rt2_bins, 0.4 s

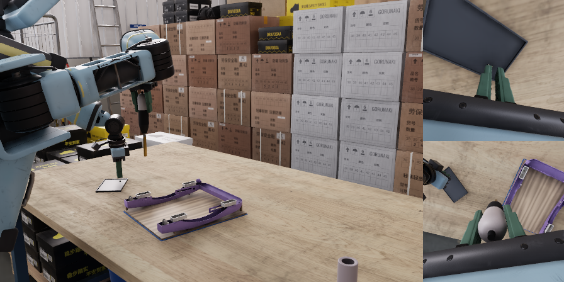R 541 66 328, 19 9 -98, 44 -90 0, 35. L 575 315 34, 6 7 -100, 43 90 8, 8. Base. Camera -235 -1089 514, 67 71 -22, 72 -69 -2

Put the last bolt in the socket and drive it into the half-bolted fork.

0 130 134 121 128 129 131 255 129 129 128 124 119 221 234 128 128 128
